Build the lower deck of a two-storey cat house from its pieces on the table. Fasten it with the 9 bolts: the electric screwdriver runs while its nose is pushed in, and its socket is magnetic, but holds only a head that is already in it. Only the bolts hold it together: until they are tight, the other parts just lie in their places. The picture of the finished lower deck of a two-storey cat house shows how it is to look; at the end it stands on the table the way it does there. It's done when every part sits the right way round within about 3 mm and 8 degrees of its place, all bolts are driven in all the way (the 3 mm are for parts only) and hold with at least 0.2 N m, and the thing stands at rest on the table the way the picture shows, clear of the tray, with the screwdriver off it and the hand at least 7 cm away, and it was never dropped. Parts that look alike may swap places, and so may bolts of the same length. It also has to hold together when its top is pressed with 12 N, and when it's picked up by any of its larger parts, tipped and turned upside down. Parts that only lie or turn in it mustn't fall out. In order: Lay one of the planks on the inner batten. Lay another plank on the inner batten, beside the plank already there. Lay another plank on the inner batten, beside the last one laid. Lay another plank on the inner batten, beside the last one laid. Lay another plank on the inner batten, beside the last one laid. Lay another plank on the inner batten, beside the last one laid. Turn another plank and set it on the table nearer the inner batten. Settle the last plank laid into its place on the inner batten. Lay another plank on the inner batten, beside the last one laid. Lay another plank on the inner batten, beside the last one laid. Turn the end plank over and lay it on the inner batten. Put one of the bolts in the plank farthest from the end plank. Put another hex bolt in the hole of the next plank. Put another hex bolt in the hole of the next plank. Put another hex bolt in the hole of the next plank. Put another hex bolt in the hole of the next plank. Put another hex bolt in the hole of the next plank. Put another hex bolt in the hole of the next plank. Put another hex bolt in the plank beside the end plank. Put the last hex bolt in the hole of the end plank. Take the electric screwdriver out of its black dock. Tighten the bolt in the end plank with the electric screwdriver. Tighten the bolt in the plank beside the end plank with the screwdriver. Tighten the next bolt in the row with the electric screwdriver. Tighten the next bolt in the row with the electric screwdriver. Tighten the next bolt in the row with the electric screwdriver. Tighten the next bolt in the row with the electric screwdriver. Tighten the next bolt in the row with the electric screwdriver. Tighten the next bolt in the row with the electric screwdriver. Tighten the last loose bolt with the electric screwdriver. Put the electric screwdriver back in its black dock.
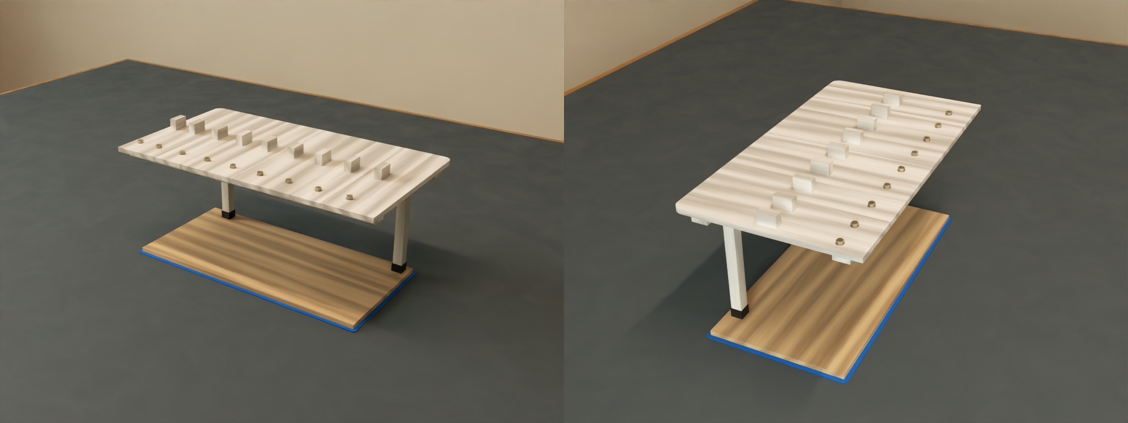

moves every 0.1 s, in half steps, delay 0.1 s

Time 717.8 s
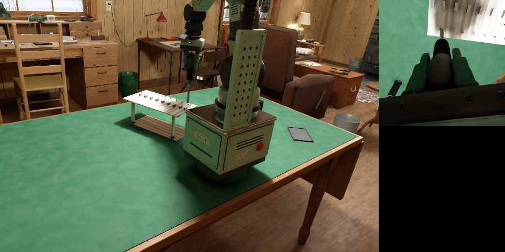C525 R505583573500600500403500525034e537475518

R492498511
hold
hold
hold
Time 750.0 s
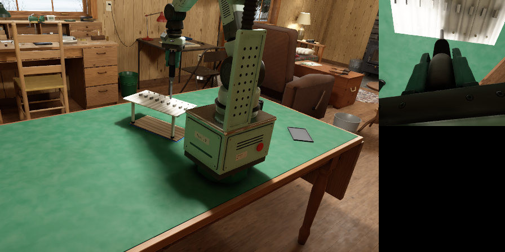C525 R484585586500600500403500525034e527482533

hold
hold
R500508500
hold
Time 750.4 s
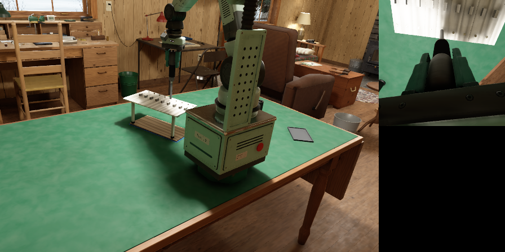C525 R484585586500600500403500525034e527482533

hold
hold
R500508500
hold
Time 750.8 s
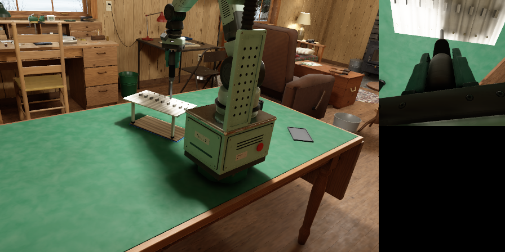C525 R484585586500600500403500525034e527482533

hold
hold
hold
hold
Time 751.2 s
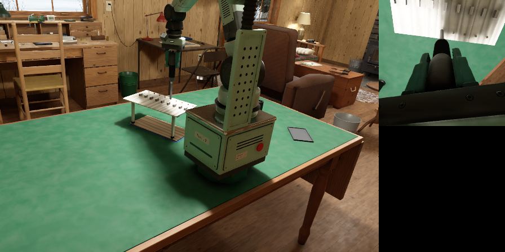C525 R484585586500600500403500525034e526482533

R500508500
hold
R501508498
hold
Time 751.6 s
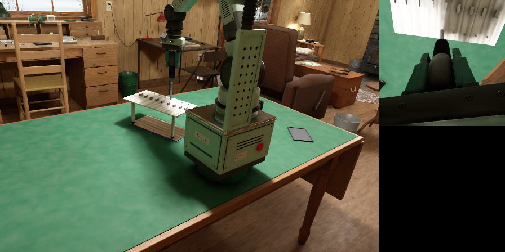C525 R484586586500600500403500525034e526482533

hold
hold
hold
hold
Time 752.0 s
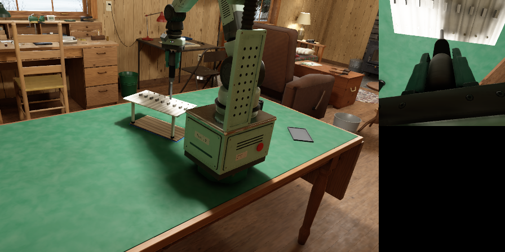C525 R484586586500600500403500525034e526482533

R499506497
hold
hold
hold
